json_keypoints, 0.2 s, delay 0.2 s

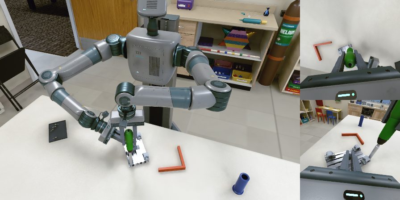R 529 70 61, -11 88 -46, 99 12 0, 9. L 618 98 189, 0 -1 -100, 43 -90 1, 36. Base. Camera 1135 379 889, -73 -27 -63, -35 94 1
{"right": {"points": [541.5, -35.3, 115.7, 514.2, 68.7, 60.5, 543.2, 72.2, 60.6]}, "left": {"points": [618.6, 98.7, 308.8, 630.4, 72.3, 188.9, 606.4, 123.1, 188.6]}, "base": [0.0, 0.0, 0.000]}

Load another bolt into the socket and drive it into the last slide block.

{"right": {"points": [540.3, -34.8, 112.0, 512.7, 68.6, 55.7, 542.2, 72.2, 55.8]}, "left": {"points": [617.8, 99.2, 358.2, 627.8, 77.5, 238.3, 607.9, 119.5, 238.1]}}
